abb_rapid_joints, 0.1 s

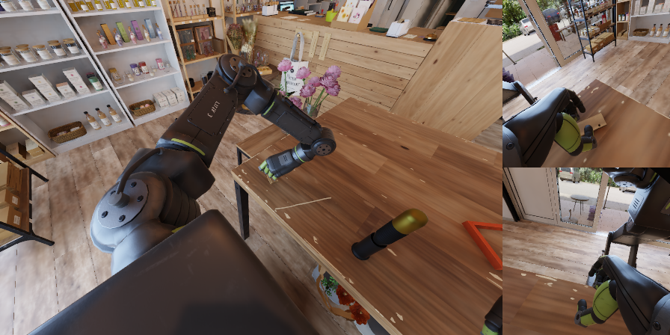R joints 109 35 -125 94 -56 106 67, 369 -280 113, -4 -47 -88, -99 12 -1, 32, tips 15 15 109, 16 79 109, 6 43 74, -10 41 66, -21 39 60. L joints 103 36 -131 93 102 -99 -146, 414 332 36, 14 33 -93, 92 -40 0, 16, tips 17 -26 106, 17 -68 107, 6 -44 74, -10 -40 66, -21 -39 60. Torso joints 323. Base. Head 49 48. Camera 74 60 529, 43 50 -75, 76 -65 0
T_ROB_R: MoveAbsJ [109.0,34.5,-125.4,94.5,-56.3,106.1,66.7], vmax, fine, tool0;
T_ROB_R: g_MoveTo 31.7;
T_ROB_R: Set_thumb [15.3,14.6,108.6];
T_ROB_R: Set_index [15.6,79.1,109.0];
T_ROB_R: Set_middle [6.2,43.5,73.8];
T_ROB_R: Set_ring [-9.8,40.6,66.3];
T_ROB_R: Set_little [-20.8,38.6,60.0];
T_ROB_L: MoveAbsJ [103.3,35.8,-130.7,93.2,101.8,-98.9,-146.0], vmax, fine, tool0;
T_ROB_L: g_MoveTo 15.6;
T_ROB_L: Set_thumb [17.3,-25.6,106.3];
T_ROB_L: Set_index [17.1,-68.4,107.4];
T_ROB_L: Set_middle [6.4,-43.9,74.4];
T_ROB_L: Set_ring [-10.1,-40.3,66.0];
T_ROB_L: Set_little [-20.9,-39.3,59.6];
Set_torso [323.0];
Set_base [0.0,0.0,0.0];
Set_head [49.2,48.3];

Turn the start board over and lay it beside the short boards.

T_ROB_R: g_MoveTo 31.5;
T_ROB_R: Set_thumb [15.4,13.9,109.0];
T_ROB_R: Set_index [15.6,79.3,109.3];
T_ROB_R: Set_middle [6.2,43.5,73.5];
T_ROB_R: Set_ring [-9.8,40.7,65.9];
T_ROB_R: Set_little [-20.7,38.6,60.0];
T_ROB_L: MoveAbsJ [100.8,35.1,-130.7,92.0,100.7,-97.3,-145.6], vmax, fine, tool0;
T_ROB_L: g_MoveTo 15.4;
T_ROB_L: Set_thumb [17.3,-25.2,106.9];
T_ROB_L: Set_index [17.6,-68.5,107.8];
T_ROB_L: Set_middle [6.4,-43.9,74.6];
T_ROB_L: Set_ring [-10.1,-40.2,66.2];
T_ROB_L: Set_little [-20.5,-39.4,59.3];
Set_base [0.1,0.0,0.0];
